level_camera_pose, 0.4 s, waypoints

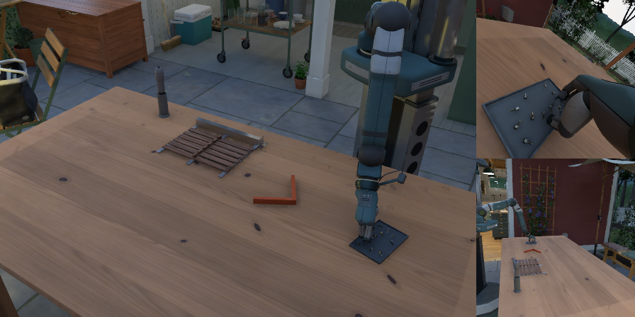R 352 875 903, 14 98 -11, -45 -4 -89, 0, tips 18 39 106, 19 51 108, 7 45 63. Base. Camera 880, -1 55 83, 100 1 0
R588719476514598489455496411000t500500500i500500500m500500500 B500500500

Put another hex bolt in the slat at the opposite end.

R587711476514598488454496411000t500505498i501495496
